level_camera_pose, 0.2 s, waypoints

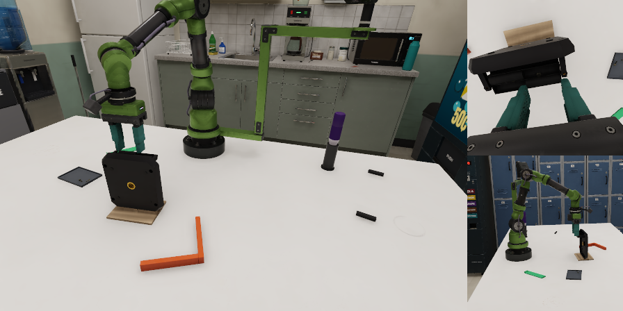R -269 300 611, 0 100 -1, -98 0 18, 48. Camera 468, 1 47 89, 100 -3 0
R433575403500600499402500518048

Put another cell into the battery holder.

R433575403500600499402500518054
